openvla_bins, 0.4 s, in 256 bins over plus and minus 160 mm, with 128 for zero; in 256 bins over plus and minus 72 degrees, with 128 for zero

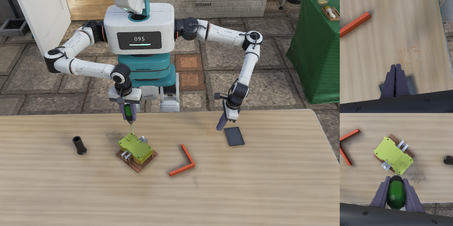R -181 18 1262, 3 66 75, -99 -10 13, 32. L 250 73 1408, -22 66 72, 1 -74 68, 2. Base. Camera 1173, -3 -67 -75

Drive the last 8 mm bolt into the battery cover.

128 121 120 128 128 128 0 89 127 121 112 148 174 0 128 128 128
